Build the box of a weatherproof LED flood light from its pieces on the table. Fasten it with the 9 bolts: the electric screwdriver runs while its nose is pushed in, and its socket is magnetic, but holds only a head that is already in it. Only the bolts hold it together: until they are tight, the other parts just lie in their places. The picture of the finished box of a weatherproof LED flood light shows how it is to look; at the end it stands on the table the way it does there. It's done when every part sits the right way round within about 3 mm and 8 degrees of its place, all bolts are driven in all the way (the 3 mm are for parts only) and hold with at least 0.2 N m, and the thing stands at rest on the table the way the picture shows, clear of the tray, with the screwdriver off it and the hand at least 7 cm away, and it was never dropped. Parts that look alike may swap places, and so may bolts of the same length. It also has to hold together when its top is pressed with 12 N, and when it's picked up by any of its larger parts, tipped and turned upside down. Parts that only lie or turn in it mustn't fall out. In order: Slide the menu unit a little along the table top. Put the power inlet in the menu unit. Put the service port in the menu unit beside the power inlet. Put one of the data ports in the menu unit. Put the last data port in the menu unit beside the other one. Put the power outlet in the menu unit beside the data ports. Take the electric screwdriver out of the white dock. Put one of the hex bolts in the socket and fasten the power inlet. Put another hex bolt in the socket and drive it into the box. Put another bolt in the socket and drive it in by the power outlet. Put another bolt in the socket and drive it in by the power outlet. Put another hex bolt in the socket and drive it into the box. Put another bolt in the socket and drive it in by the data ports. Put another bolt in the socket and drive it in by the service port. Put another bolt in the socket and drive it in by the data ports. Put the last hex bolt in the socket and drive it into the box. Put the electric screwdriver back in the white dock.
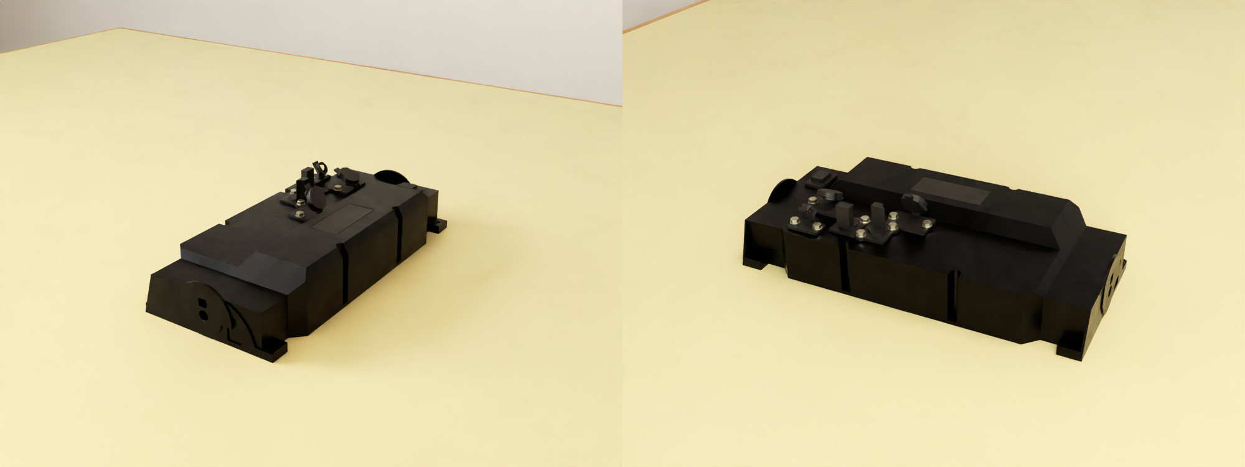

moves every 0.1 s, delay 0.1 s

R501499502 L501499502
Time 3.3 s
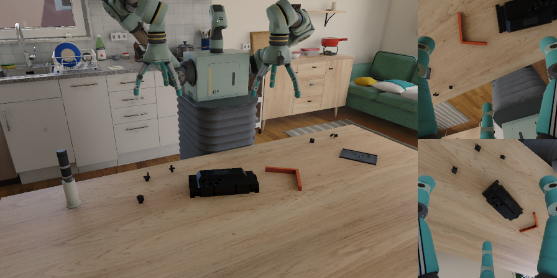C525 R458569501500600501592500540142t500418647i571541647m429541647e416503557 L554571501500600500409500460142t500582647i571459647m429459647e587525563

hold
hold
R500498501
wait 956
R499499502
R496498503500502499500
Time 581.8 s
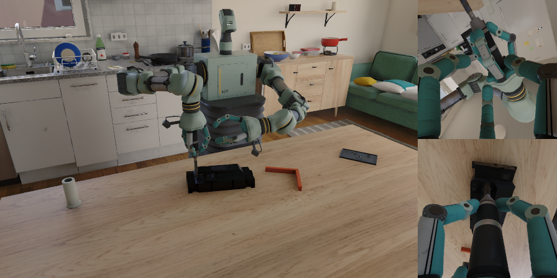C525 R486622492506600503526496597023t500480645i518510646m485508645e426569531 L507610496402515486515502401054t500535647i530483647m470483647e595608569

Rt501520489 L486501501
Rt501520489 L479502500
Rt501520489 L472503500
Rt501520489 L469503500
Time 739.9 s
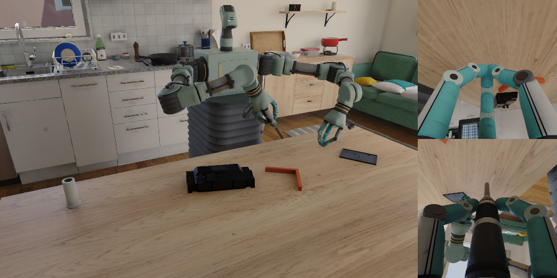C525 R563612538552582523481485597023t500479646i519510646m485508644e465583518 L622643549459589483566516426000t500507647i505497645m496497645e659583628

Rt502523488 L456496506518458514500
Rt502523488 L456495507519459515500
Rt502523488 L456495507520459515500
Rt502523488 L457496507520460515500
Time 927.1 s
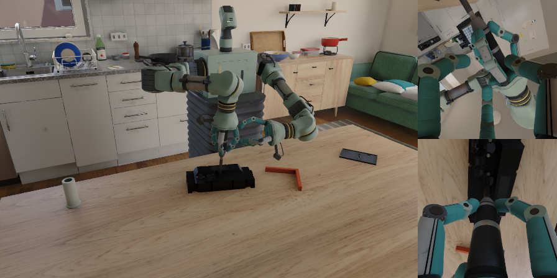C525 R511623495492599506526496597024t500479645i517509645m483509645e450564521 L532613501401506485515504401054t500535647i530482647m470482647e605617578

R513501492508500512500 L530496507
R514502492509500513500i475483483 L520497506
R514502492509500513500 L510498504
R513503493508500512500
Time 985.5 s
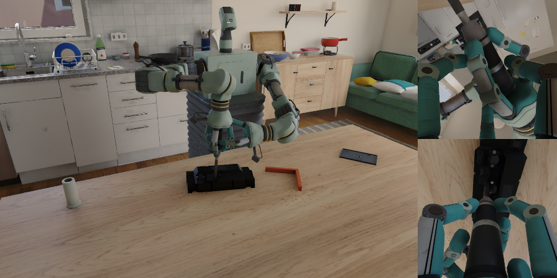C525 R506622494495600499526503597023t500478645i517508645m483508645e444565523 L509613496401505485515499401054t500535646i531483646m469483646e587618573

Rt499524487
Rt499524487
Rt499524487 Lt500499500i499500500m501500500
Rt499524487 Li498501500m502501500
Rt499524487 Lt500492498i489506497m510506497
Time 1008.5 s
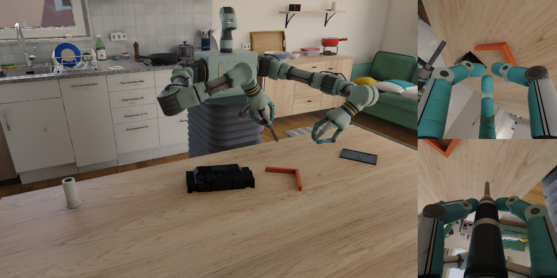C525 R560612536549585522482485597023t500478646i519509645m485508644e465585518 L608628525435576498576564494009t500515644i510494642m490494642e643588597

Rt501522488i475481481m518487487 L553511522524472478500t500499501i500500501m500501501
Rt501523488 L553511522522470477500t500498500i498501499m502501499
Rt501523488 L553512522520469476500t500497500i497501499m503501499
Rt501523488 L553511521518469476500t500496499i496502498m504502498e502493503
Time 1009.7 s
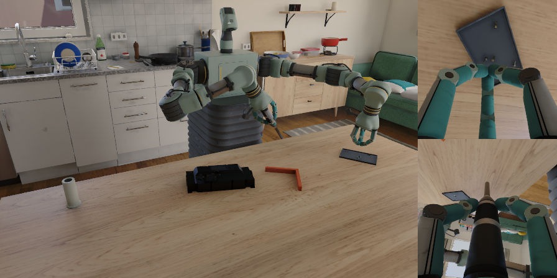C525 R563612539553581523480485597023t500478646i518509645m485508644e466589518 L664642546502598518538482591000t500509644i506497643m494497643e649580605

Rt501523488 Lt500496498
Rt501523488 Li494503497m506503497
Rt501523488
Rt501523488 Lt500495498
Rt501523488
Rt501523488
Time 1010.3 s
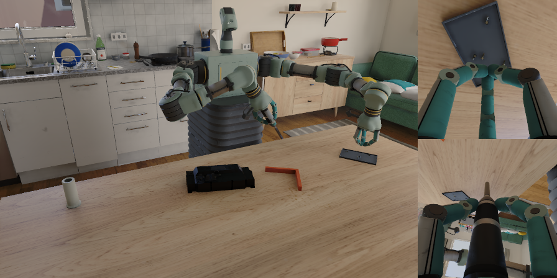C525 R563612539553581523480485597023t500478646i518509645m485508644e466589518 L667643547506598520531479593000t500508644i506497644m494497644e649581605

Rt501523488 Li493504497m507503497
Rt501523488
Rt501523488 Li493504496m507504496
Rt501523488 Lt500494498
Rt501523488 Li492504496m508504496
Rt501523488 Lt500494497
Rt501523488 Lt500494497
Rt501523488 Lt500493497
Rt501523488m517487487 Lm509504495
Rt501523488 Li491505495
Rt501523488 Lm509505495
Rt501523488 Lt500493496
Rt501523488
Rt501523488i475480481
Rt501523488m517487488
Rt501522488
Rt501522488
Rt501522488
Rt501523488
Rt501523488
Rt502523488
Rt502523488
Rt502523488
Rt502523488
Rt502523488
Rt502523488
Rt502523488
Rt502523488
Rt502523488
Rt502523488
Rt502523488
Rt502523488
Rt502523488
Rt502523488 L499499502
Rt502523488 L499503502t500496498i494503497m506503497
Rt502523488 L500509504t500501500i500500501m501500500
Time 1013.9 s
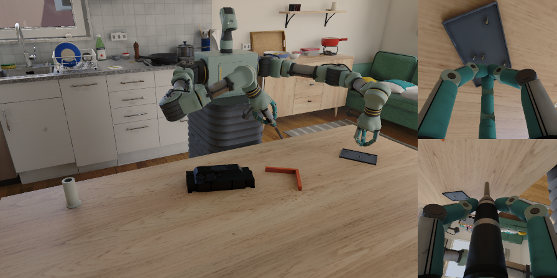C525 R563612539553581523480485597023t500478646i518509645m485507644e466589518 L667643547506598520531479593000t500507645i506497645m494497645e649581605

Rt502523488 L501518506t500503501i503498502m497498502
Rt502523488m516487488 L502525507t500503501
Rt502523488 L502527508i502498501
Rt502523488 L501524507
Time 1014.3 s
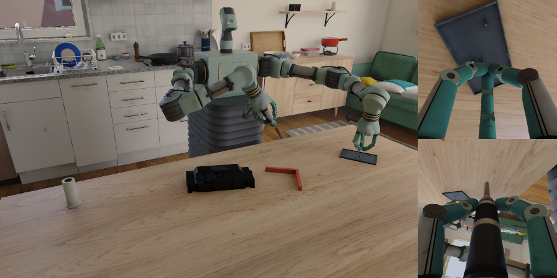C525 R563612539553581523480485597023t500478646i518509645m485507644e466589518 L667650548506598520531479593004t500510646i508495646m492495646e650584606

Rt502523488 L500518506m499499500
Rt502523488 L499512504i501500500
Rt502523488 L499507503
Rt502523488 L499503502
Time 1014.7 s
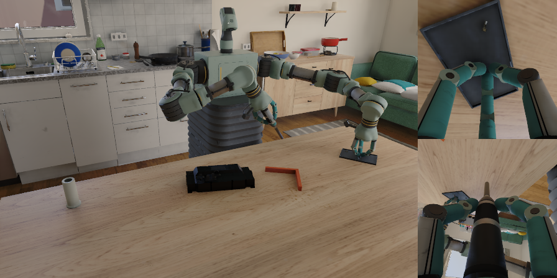C525 R563612539553581523480485597023t500478646i518509645m485507644e466589518 L668656550506598520531479593006t500511646i509495647m491495646e650588607

Rt502523488
Rt502523488
Rt502523488i475480480
Rt502523488
Rt502523488 Li501499501
Rt502523488 Lm499499501
Rt502523488
Rt502523488
Rt502523488
Rt502523488 Li502498501
Rt502523488m516488489 Lm499499501
Rt502523488 L498500501
Rt502523488 L498500500
Rt502523488 L497500499
Rt502523488 L497500499
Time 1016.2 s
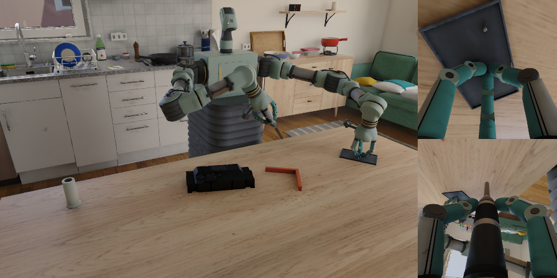C525 R563612539553581523480485597023t500478646i518509645m485507644e466589518 L668657550506598519531480593005t500511646i509495646m491495646e650589608

Rt502523488 L496501498
Rt502523488 L497501498
Rt502523488 L497501498
Rt502523488 Li502497502m498497502
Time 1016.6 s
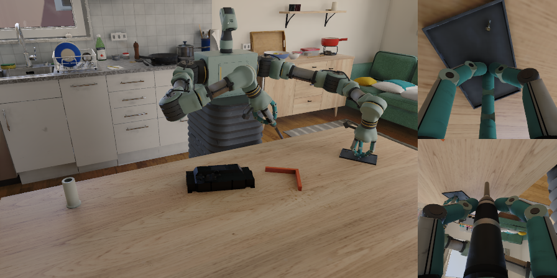C525 R562612539553581523480485597023t500478646i518509645m485507644e466589518 L667657549506598519531480593005t500511646i509496646m491496646e650589607

Rt502523488 L498501499t500499500i501498502m500498502
Rt502523488 Lt500495500i497501501m504500501
Rt502523488 L498501500i496501500m504501500
Rt502523488 L498501500t500495500i495501500m505501500
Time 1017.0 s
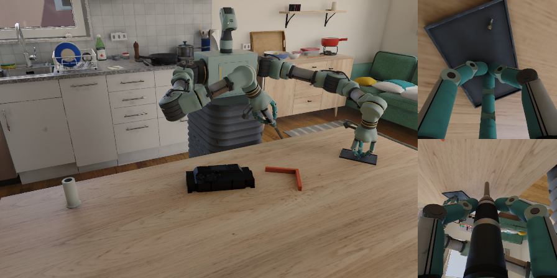C525 R562612539553581523480485597023t500478646i518509645m485507644e466589518 L667657549506598519531480593001t500509647i508497647m492497647e649589606

Rt502523488 L498501501t500497499i497500499m504500499
Rt502523488 Lt500492496i491504495m510504495
Rt502523488 Lt500486492i484508489m517508489
Rt502523488 Lt500482489i479511485m522511484
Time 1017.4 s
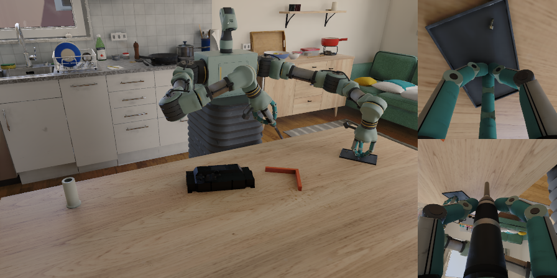C525 R562612539553581523480485597023t500478646i518509645m485507644e466589518 L667657548507598519531480593000t500508647i506497646m494498647e649589606

Rt502523488
Rt502523488 L498499501
Rt502523488 L498498501t500483490
Rt502523488 L498495501
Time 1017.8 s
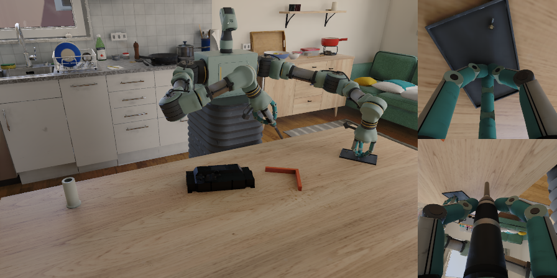C525 R562612539553581523480485597023t500478646i518509645m485507644e466589518 L667657548506598519531479593000t500507647i504497646m496498646e649589606

Rt502523488 L499493502
Rt502523488 L498485502
Rt502523488 L496477501
Rt502523488i474479480 L489471501498503503500
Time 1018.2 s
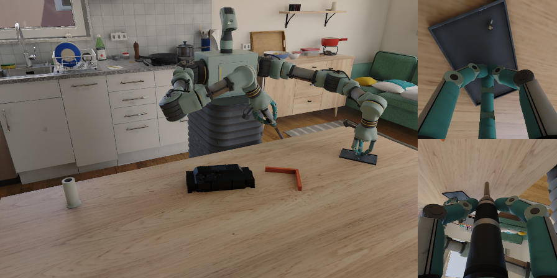C525 R563612539553581523480485597023t500478646i518509645m485507644e466589518 L667654548506598520531479593000t500507647i504497646m496497646e650588606

Rt502523488 L480471502497506506500
Rt502523488m515488489 L466476504495510510500
Rt502522488 L454484506493513513500
Rt502522488 L445490507490515515500
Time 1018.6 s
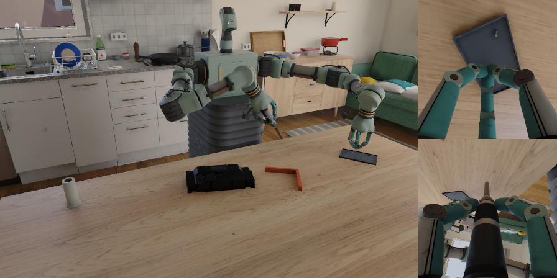C525 R563612539553581523480485597023t500478646i518509645m485507644e466589518 L659646549500599515540486591000t500507647i504497646m496497646e652584609

Rt502522488 L442493508489516516500
Rt502523488 L441494508488517516500
Rt502523488 L440495508488517515500
Rt502523488 L440496507486517515500
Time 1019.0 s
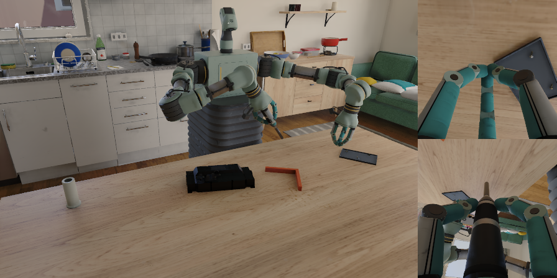C525 R563612539553581523480485597023t500478646i518509645m484507644e466589518 L639644551485599504557506582000t500507647i504497646m496497646e656587618

Rt502523488 L441497506486517514500
Rt502523488i475479480 L443497506485517514500
Rt502523488 L444497506484516513500
Rt502523488 L444497506483516513500e498521511
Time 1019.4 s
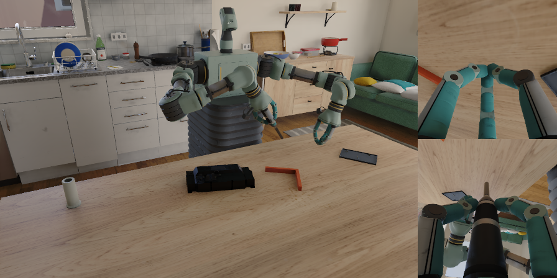C525 R563612539553581523480485597023t500478646i518509645m484507644e466589518 L619643552468595492570529566000t500507647i504497646m496497646e657594624

Rt502523488 L442497506483516512500
Rt502523488 L443497505483515511500
Rt502523488 L444497503484513510500
Rt502523488 L451498500488510508500
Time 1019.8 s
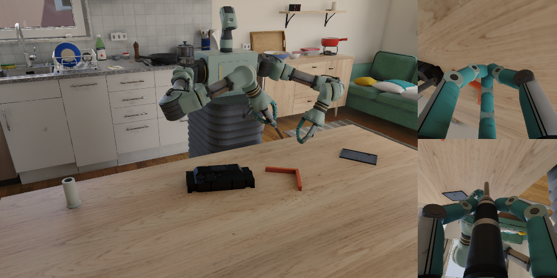C525 R563612539553581523480485597023t500478646i518509645m484507644e466589518 L599642554454587481575550544000t500507647i504497646m496497646e656601627

Rt502523488 L459498498492506506500
Rt502523488 L470499497495503503500
Rt502523488 L480498497
Rt502523488 L489498498
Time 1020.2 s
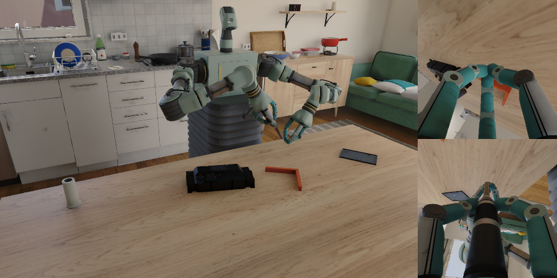C525 R562612539553581523480485597023t500478646i518509645m484507644e466589518 L586642553447581477574558533000t500507647i504497646m496497646e653607625

Rt502523488
Rt502523488 L498499500
Rt502523488m516489489
Rt502523488
Rt502523488
Rt502523488
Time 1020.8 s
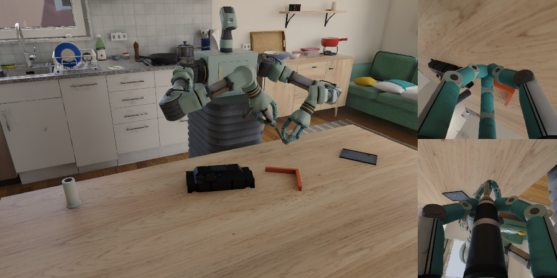C525 R562612539553581523480485597023t500478646i518509645m485507644e466589518 L584642552447581476574558533000t500507647i504497646m496497646e653608624

Rt502523488
Rt502523488
Rt502523488
Rt502523488
Rt502523488
Rt502523488
Rt502523488
Rt502523488
Rt502523488
Rt502523488
Rt502523488m516489490
Rt502523488
Rt502523488
Rt502523488
Rt502523488
Rt502523488
Rt502523488
Rt502523488
Rt502523488
Rt502523488
Rt502523488
Rt502523488
Rt502523488
Rt502523488
Rt502523488
Rt502523488
Rt502523488
Rt502523488i475478480
Rt502523488
Rt502523488
Rt502523488
Rt502523488
Rt502523488
Rt502523488
Rt502523488
Rt502523488
Rt502523488
R499498501499499500500t502523488
R500499503498498499500t502523488
R501500506497495499500t502523488
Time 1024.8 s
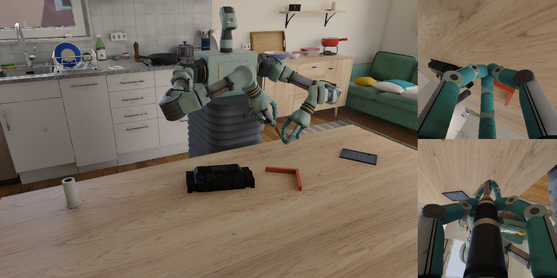C525 R562612539553581523480486597023t500478646i518508645m485507644e466589518 L584642552447581476574558533000t500507647i504497646m496497646e652608624

R503503510495492498500t502523488
R504504512492488497500t502523488
R505504514491487496500t502523488
R504504513491487496500t502523488
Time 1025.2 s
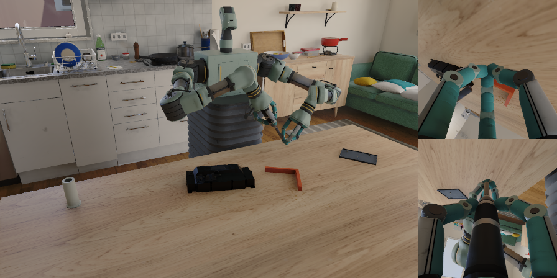C525 R564613541553582523471491595023t500478646i518508645m485507644e467589518 L584642552447581476574558533000t500507647i504497646m496497646e652608624

R503502510494490497500t502523488
R501501507496493498500t502523488
Rt502523488
Rt502523488
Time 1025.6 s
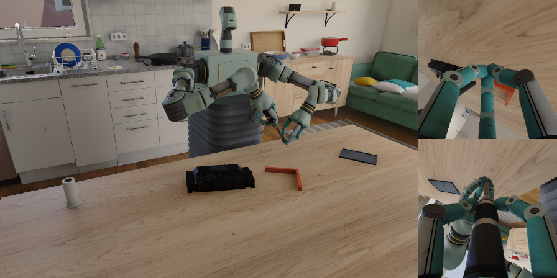C525 R565615545553581523459500591023t500478646i518508645m485507644e469590518 L584642552447581476574558533000t500507647i504497646m496497646e652608624

Rt502523488
Rt502523488
Rt502523488
Rt502523488
Rt502523488
Rt502523488
Rt502523488
Rt502523488
Rt502523488
Rt502523488
Rt502523488
Rt502523488
R498500499t502523488
R497501498t502523488
R496502497t502523488
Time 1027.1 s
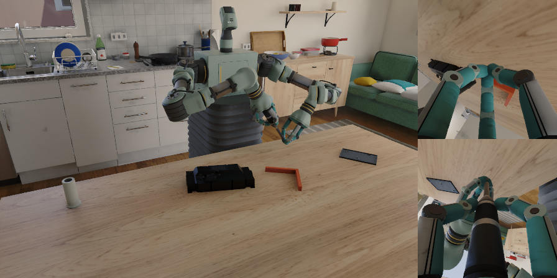C525 R565615545553581524458501591023t500478646i518508645m485507644e469590518 L584642552447581476574558533000t500507647i504497646m496497646e652608624

R496502497t502523488
R497502498t502523488
R499502499t502523488
R500501500t502523488
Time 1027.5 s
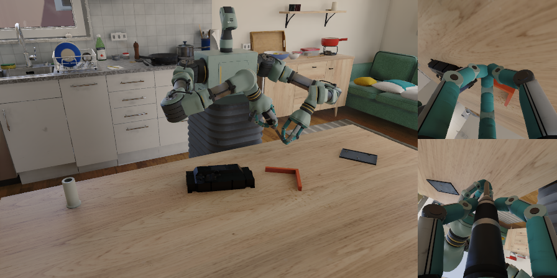C525 R564617544553581524458501591023t500478646i518508645m485507644e467591518 L584642552447581476574558533000t500507647i504497646m496497646e652608624

Rt502523488
Rt502523488
Rt502523488i476479480
Rt502523488
Rt502523488
Rt502523488
R499499501t502523488
R500500502t502523488
R500501503t502523488
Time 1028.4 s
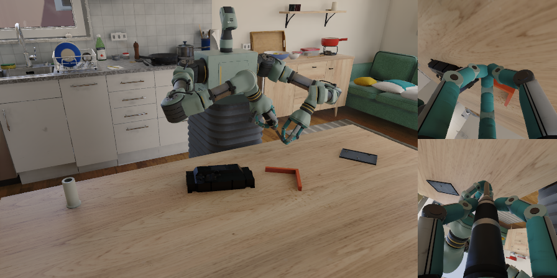C525 R564617544553581524458501591023t500478646i518508645m485507644e467591518 L584642552447581476574558533000t500507647i504497646m496497646e652608624

R500501502t502523488
Rt502523488
Rt502523488
R500497500t502523488
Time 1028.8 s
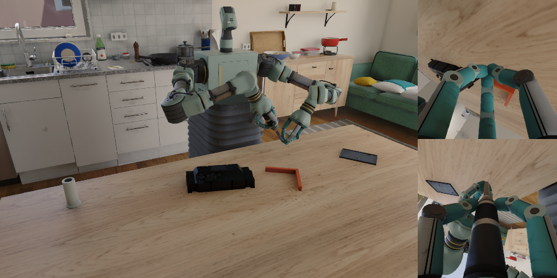C525 R565618544553581524458501591023t500478646i518508645m485507644e468592518 L584642552447581476574558533000t500507647i504497646m496497646e652608624

R500497501t502523488
R500497502t502523488m515489489
R499498503t502523488
R499498503t502523488
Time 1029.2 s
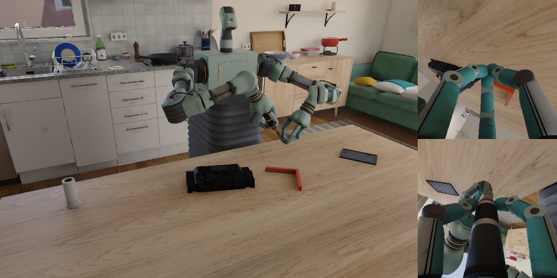C525 R565618544553581524458501591023t500478646i518508645m485507644e468592518 L584642552447581476574558533000t500507647i504497646m496497646e652608624

R498499502t502523488
Rt502523488
R498499500t502523488
R499499499t502523488
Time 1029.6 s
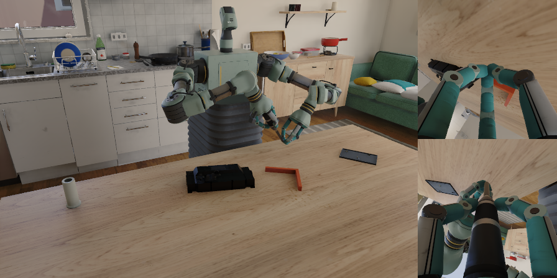C525 R565618545553581524458501591023t500478646i518508645m485507644e468592518 L584642552447581476574558533000t500507647i504497646m496497646e652608624

R500498498t502523488
Rt502523488
R501497501t502523488
Rt502523488
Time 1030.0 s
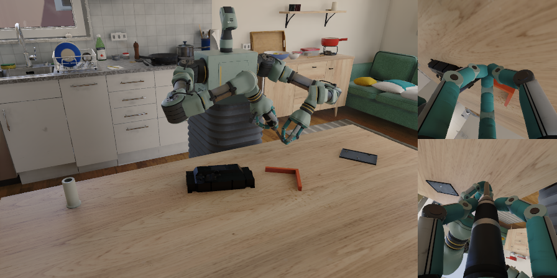C525 R565618544553581524458501591023t500478646i518508645m485507644e468592519 L584642552447581476574558533000t500507647i504497646m496497646e652608624

R500498503t502523488
R498499502t502523488m515489490
R498500502t502523488
Rt502523488
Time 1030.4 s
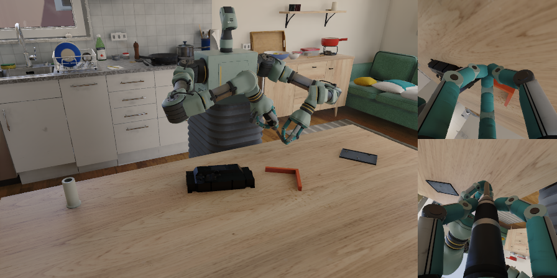C525 R565618544553582524458501591023t500478646i518508645m485507644e468592518 L584642552447581476574558533000t500507647i504497646m496497646e653608624

R499499501t502523488i476479481
Rt502523488
Rt502523488
Rt502523488
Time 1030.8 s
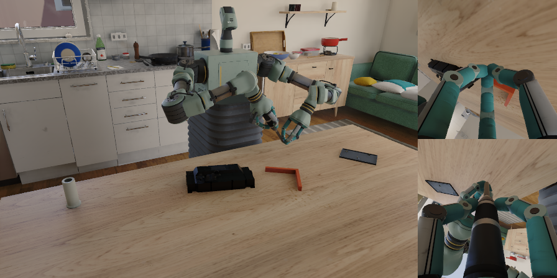C525 R565619544553581524458501591023t500478646i518508645m485507644e468592519 L584642552447581476574558533000t500507647i504497646m496497646e653608624

Rt502523488
Rt502523488
Rt502523488
Rt502523488
Rt502523488
R500499501t502523488
Rt502523488
R499498500t502523488
R498496500t502523488
R496493499t502523488
R494490498499500500500t502523488
R493487496t502524488
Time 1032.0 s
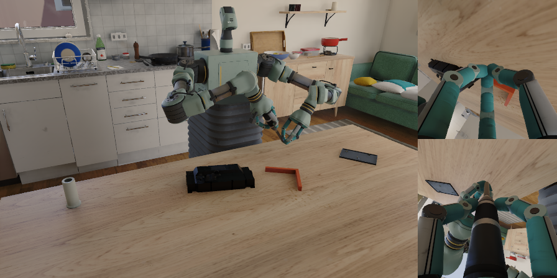C525 R565618544553581524458501591023t500478646i518508645m485507644e468592518 L584642552447581476574558533000t500507647i504497646m496497646e653608624

R493486494t502523488
R494485491t502523488
R495485489t502523488
R496487490t502523488
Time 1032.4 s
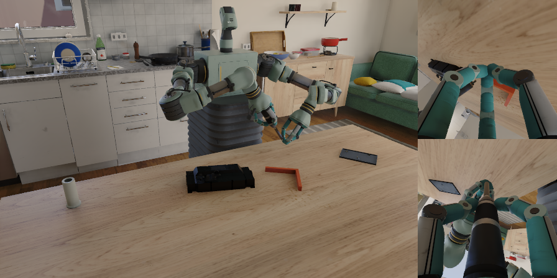C525 R563614541553582523458502591023t500478646i518508645m485507644e466589518 L584642552447581476574558533000t500507647i504497646m496497646e652608624

R497490493500499500500t502523488
R498494496t502523488
Rt502523488
Rt502523488
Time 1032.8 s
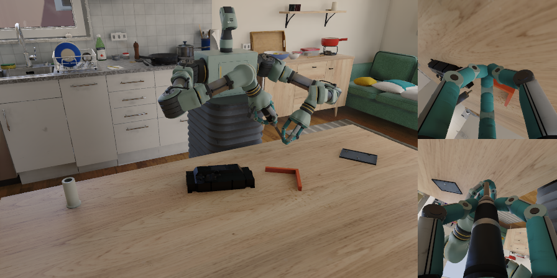C525 R562611539553582524457501590023t500478646i518508645m485507644e465587518 L584642552447581476574558533000t500507647i504497646m496497646e652608624

Rt502523488
Rt502523488
Rt502523488
Rt502523488
Rt502523488
Rt502523488
Rt502523488
Rt502523488
Rt502523488
Rt502523488
Rt502523488
Rt502523488
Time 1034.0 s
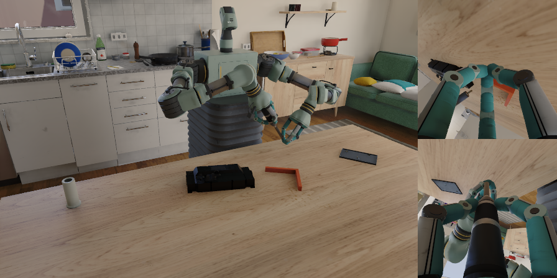C525 R562611539553582524457501590023t500478646i518508645m485507644e465587518 L584642552447581476574558533000t500507647i504497646m496497646e652608624

Rt502523488
Rt502523488
Rt502523488
Rt502523488
Rt502523488
Rt502523488
Rt502523488
Rt502523488
Rt502523488
Rt502523488
Rt502523488
Rt502523488
Rt502523488
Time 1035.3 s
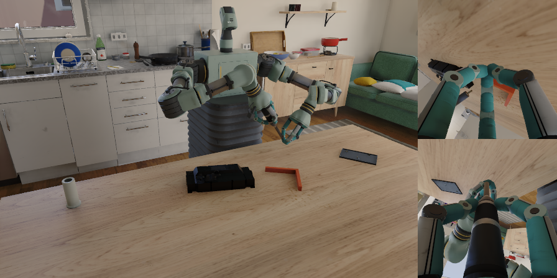C525 R562611539553582524457501590023t500478646i518508645m485507644e465587518 L584642552447581476574558533000t500507647i504497646m496497646e652608624

Rt502523488
Rt502523488
Rt502523488
Rt502523488
Rt502523488
Rt502523488
Rt502523488
R499497501t502523488
R497494499500501501500t502523488
R493491496500502502500t502523488
R485488489501504505500t502523488
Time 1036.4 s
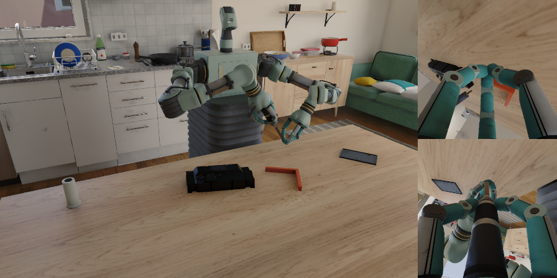C525 R562611539553582524457501590023t500478646i518508645m485507644e465586518 L584642552447581476574558533000t500507647i504497646m496497646e652608624

R476489481501507508500t502523488
R466492473501510511500t502524488 L498498501500501500500
R460496468501512514500t502524488 L496497499499502500500m519512486
R456498466501513515500t502523488 L491494493496507502500t500489494i488508492m513508491
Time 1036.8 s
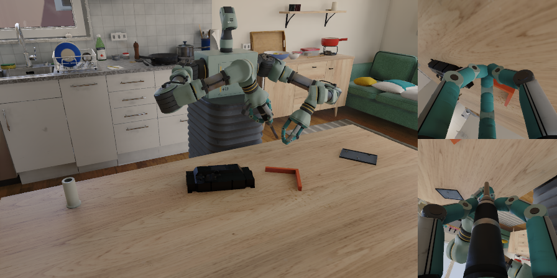C525 R555608533547586521464497593023t500478646i518508645m485507644e461581518 L584642552447581476574558533000t500507647i504497646m496497646e653608624

R455499465501513515500t502523488 L484491485492512503500t500499498i499501498m501501498
R455499464500514515500t502523488 L475486476487519505500t500505500i506497501m494497500
R455499464499514515500t502523488 L467482469482523507500
R454499464499514514500t502523488 L463480464479526508500t500507500i508496501m492496501
